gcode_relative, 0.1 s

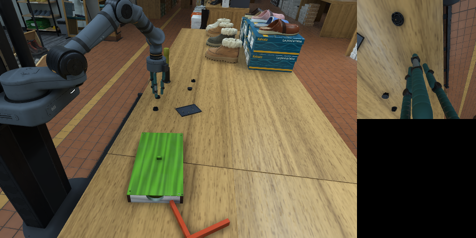R 437 428 33, -1 0 -100, -87 -49 1, 38. Base. Camera 698 -637 610, -11 82 -57, 99 14 2

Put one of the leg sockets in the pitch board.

G91 G1 X0.8 Y0.3 Z-4.6
